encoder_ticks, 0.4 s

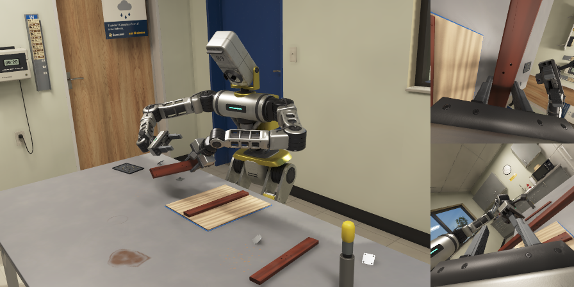R joints 73 55 -92 98 16 52 -89, 440 -69 1007, 0 98 20, 87 10 -49, 60. L joints 79 44 -81 101 -66 54 39, 452 31 931, 0 -75 -66, -12 -65 75, 40. Torso joints 345. Base. Camera 1650 1277 1529, -71 -65 -29, -67 74 -5
2876,2673,1002,3163,2224,2635,1035,60,2945,2549,1127,3194,1298,2662,2489,40,345,0,0,2048

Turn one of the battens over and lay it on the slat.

2876,2674,1002,3163,2224,2636,1035,60,3049,2481,1007,3133,1214,2748,2910,30,345,0,0,2048
